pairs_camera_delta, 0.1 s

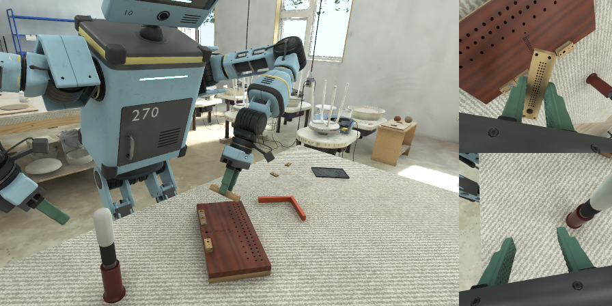R -371 128 595, 34 66 67, 78 19 -59, 55. L -10 105 807, -34 94 4, -42 -12 -90, 24. Base. Camera 1303, 4 -93 -37

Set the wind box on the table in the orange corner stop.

R: position x=-18 y=+41 z=-36 rotation rx=-6.5 ry=-3.3 rz=+4.9 grip=+40 | L: position x=-5 y=+23 z=-4 rotation rx=+10.6 ry=-11.1 rz=-7.6 grip=-23
